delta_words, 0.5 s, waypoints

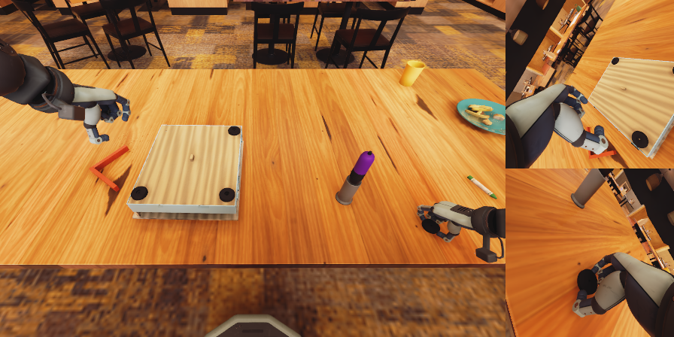R 472 557 261, 0 100 0, -42 0 91, 23, tips 13 15 91, 14 63 91, 5 38 53, -9 36 47. L -271 293 344, 0 100 0, -26 0 -97, 31, tips 13 -9 91, 13 -69 92, 5 -36 62, -8 -34 55. Base. Head 0 50. Camera 556, 0 77 64, 100 0 0

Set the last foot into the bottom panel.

R left 1 up 19 away 1 tipaway 0 close 15t501505499i501495499m500500500r500500500 L right 3 up 1 away 2 tipright 2 open 1t499500500i500499499m500500500r500500500 B500500500
